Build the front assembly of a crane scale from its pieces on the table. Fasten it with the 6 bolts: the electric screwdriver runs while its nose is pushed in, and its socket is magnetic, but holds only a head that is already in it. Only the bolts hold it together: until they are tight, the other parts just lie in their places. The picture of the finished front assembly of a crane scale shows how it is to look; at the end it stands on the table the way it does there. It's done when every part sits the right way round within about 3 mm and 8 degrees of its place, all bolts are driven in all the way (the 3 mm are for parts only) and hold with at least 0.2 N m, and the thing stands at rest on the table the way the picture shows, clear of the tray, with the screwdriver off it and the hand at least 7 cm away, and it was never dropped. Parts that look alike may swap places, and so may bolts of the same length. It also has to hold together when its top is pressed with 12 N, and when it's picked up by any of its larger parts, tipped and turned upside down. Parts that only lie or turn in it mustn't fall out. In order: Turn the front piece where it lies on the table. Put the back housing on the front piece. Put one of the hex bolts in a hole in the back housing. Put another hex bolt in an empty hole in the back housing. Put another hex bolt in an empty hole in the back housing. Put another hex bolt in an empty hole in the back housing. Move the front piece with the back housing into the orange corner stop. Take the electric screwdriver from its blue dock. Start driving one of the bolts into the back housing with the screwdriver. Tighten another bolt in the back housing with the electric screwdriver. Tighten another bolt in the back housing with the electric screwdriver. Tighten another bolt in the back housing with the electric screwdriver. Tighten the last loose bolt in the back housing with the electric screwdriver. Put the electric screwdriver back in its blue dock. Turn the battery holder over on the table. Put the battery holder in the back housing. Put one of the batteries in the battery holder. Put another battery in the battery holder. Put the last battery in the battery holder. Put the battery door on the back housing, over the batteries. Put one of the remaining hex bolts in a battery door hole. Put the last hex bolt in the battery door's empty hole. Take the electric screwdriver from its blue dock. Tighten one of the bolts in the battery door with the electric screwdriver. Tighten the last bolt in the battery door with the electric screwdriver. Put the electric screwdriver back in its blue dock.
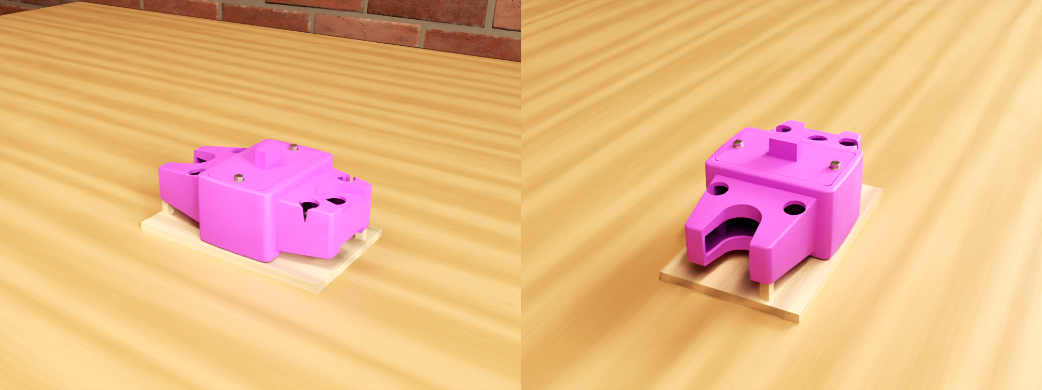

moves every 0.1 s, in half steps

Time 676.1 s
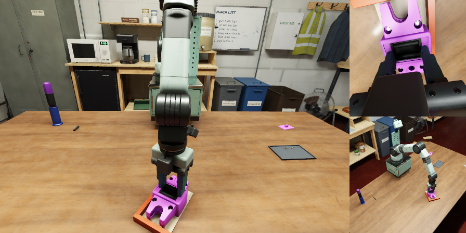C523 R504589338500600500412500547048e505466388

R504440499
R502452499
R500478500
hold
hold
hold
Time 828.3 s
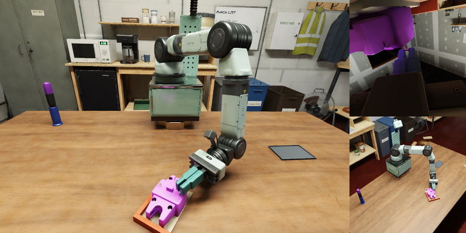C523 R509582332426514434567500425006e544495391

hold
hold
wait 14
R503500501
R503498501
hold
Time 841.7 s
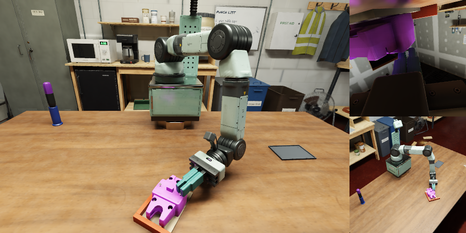C523 R509584332426515434567500426006e545497392

hold
hold
hold
hold
R500496500
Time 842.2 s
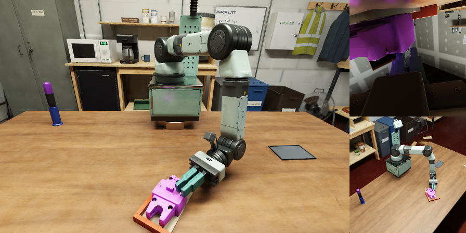C523 R509584332426515434567500426012e545497392

R498490501
R504482505
R513474513
R524474521500500500514
R535478530
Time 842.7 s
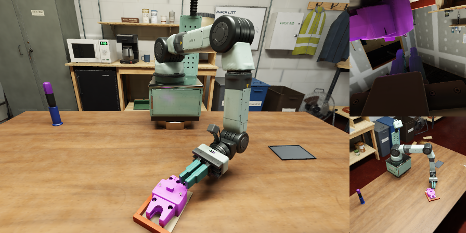C523 R512579336427515434567500426012e546492393

R535486530
R518492517
R504498505
hold
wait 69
R500500500500500500540
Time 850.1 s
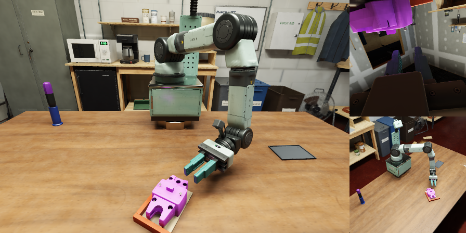C523 R516577339426515434567500426026e549490395

R493484504500504500540
R481460513501508497540
R462444525504518494540
R443440538508526491540
R430446549509534489531
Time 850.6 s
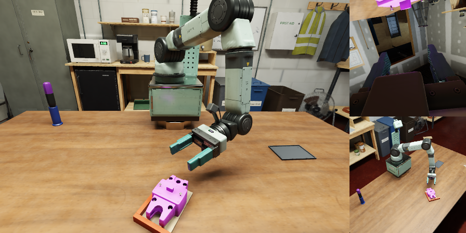C523 R507566345419521446555500417077e544477396

R422456558508538487500e441430499
R419462561508540485500
R415464562507542483500
R416468564505544484500
R417470566505546484500
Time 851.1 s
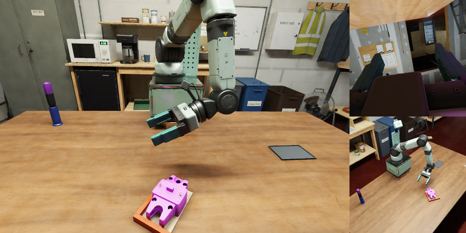C523 R485556362409536480521500402094e527460397

R417474568504546480500
R420478569501548478500
R422478570499552479500
R424480568497552480500
R424480568496552480500
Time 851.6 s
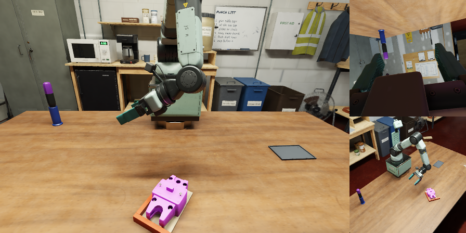C523 R465550379418553519477500403094e508447402

R425480565495554479500
R427480565490554478500
R427484567489554480500
R427486565487556481500
R425482559485554482500
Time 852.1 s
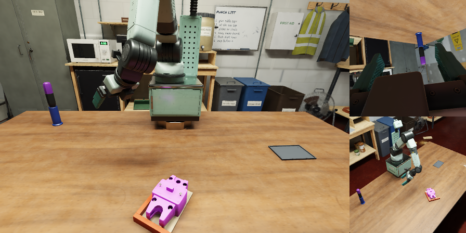C523 R448547395443568546437500422094e488438411

R421480560484556484500
R425486561482554485500
R422486558479556488500
R425486553480554490500
R426486550478554492500
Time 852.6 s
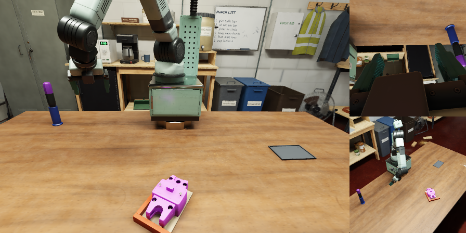C523 R425542411483584552405500468094e471433423

R424488551477554495500
R422488551478552497500
R421490554478552499500e444502546
R418492553479552501500
R417496549478552503500
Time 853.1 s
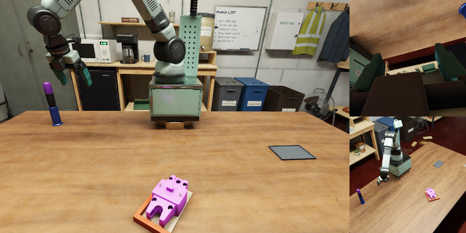C523 R404539424506593537401500516094e457433434

R417496547479550505500
R417494547479550507500
R417494549482548508500
R419496548484546510500
R417498549485544511500
